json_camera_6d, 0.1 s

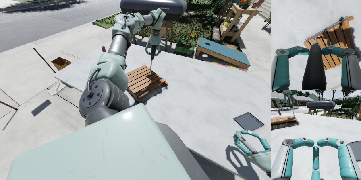R 518 211 454, -10 -67 73, 87 30 40, 10, tips 0 -13 132, 11 7 133, -11 7 132. L 142 -293 737, 2 63 78, 59 62 -52, 33, tips 0 24 133, 21 -15 133, -20 -11 132. Base. Head 64 50. Camera 1354, 0 -63 -77
{"right": {"position": [0.518, 0.211, 0.454], "rotation": [0.489, -0.677, -0.550, 0.866, 0.302, 0.398], "gripper": 0.010, "thumb": [0.000, -0.013, 0.132], "index": [0.011, 0.007, 0.133], "middle": [-0.011, 0.007, 0.132]}, "left": {"position": [0.142, -0.293, 0.737], "rotation": [0.808, -0.470, 0.356, 0.589, 0.622, -0.515], "gripper": 0.033, "thumb": [0.000, 0.024, 0.133], "index": [0.021, -0.015, 0.133], "middle": [-0.020, -0.011, 0.132]}, "base": [0.000, 0.000, 0.000], "head": [1.117, 0.880]}

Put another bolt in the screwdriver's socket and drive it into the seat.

{"right": {"position": [0.518, 0.211, 0.454], "rotation": [0.489, -0.677, -0.550, 0.866, 0.303, 0.398], "gripper": 0.011, "thumb": [0.000, -0.014, 0.133], "index": [0.012, 0.007, 0.133], "middle": [-0.011, 0.007, 0.132]}, "left": {"position": [0.142, -0.291, 0.739], "rotation": [0.808, -0.470, 0.356, 0.589, 0.622, -0.515], "gripper": 0.033, "thumb": [0.000, 0.024, 0.133], "index": [0.021, -0.015, 0.133], "middle": [-0.020, -0.011, 0.133]}, "base": [0.000, 0.000, 0.000], "head": [1.115, 0.880]}
